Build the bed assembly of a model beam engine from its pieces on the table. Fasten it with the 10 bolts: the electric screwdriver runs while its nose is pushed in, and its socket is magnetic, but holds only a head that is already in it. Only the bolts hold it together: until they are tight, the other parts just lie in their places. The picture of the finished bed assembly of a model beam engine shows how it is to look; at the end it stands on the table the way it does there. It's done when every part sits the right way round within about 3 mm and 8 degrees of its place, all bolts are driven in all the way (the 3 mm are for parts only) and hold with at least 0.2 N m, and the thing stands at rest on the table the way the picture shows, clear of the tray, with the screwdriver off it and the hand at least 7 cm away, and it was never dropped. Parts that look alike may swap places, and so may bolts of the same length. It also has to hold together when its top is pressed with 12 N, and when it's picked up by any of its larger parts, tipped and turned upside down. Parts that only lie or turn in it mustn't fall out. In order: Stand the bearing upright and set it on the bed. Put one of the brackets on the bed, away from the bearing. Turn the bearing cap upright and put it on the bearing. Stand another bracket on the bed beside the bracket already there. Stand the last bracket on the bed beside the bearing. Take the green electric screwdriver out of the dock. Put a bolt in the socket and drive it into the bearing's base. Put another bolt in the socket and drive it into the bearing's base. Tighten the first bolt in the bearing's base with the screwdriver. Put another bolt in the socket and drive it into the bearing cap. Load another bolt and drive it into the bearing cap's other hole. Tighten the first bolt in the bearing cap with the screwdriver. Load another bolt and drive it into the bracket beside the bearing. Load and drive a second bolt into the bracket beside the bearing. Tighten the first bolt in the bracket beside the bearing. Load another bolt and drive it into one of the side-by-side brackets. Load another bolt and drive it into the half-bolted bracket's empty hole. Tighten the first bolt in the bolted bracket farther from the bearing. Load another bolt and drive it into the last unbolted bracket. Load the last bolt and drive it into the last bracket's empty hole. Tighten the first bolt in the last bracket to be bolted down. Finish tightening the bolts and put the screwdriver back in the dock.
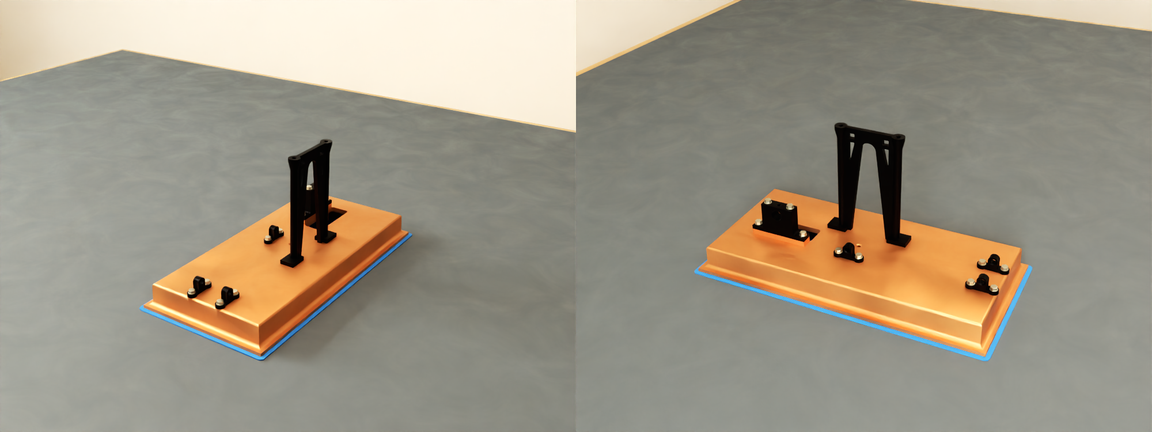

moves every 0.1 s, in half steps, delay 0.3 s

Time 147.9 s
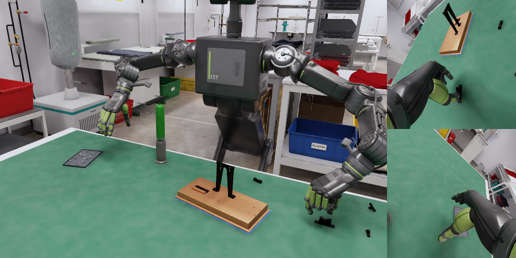C521 R427607525500600500455500411096t515488623i521606624m504606625r487607622l472604602e416564621 L591630429499600500600501499024t515481624i515426625m507457574r490459566l479461560e638570493

L505496493500534500500
L507496495500532500500
L507496497500526498500
L503496496500518498500
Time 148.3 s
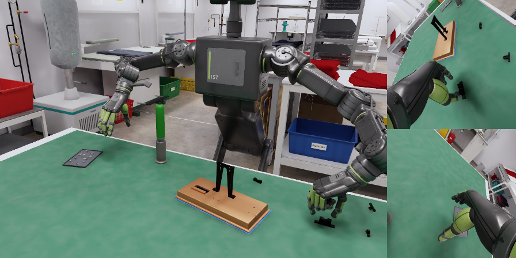C521 R427607525500600500455500411096t515488623i521606624m504606625r487607622l472604602e416564621 L592630427499600500596501472024t515481624i515426625m507457574r490459566l479461560e629571487

hold
hold
hold
hold
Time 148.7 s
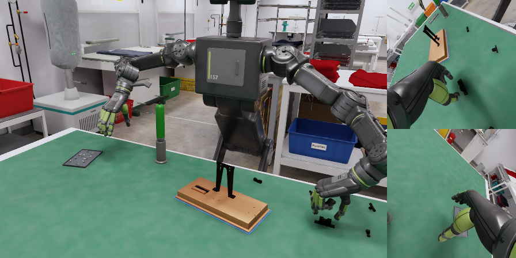C521 R427607525500600500455500411096t515488623i521606624m504606625r487607622l472604602e416564622 L593630425499600500589500455024t515481624i515426625m507457574r490459566l479461560e624571483

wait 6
L501504506
L502514511
L506520511e507502505
L508524512500500502500
